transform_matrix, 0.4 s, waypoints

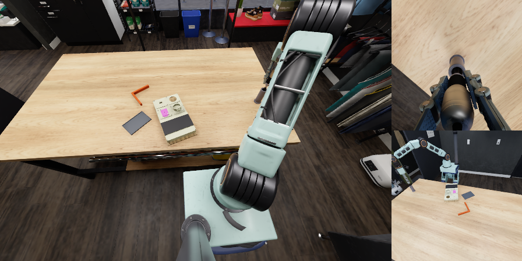R 558 -343 929, -1 0 -100, 51 86 0, 30. Base. Camera -14 129 1427, 50 -5 -87, -9 -100 0
matrix: -0.859 0.512 -0.005 0.558 0.512 0.859 0.004 -0.343 0.007 0.001 -1.000 0.929; gripper: 0.030
base: 0.000 0.000 0.000

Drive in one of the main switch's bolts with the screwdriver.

matrix: -0.876 0.482 -0.006 0.555 0.482 0.876 0.004 -0.333 0.007 0.001 -1.000 0.992; gripper: 0.019
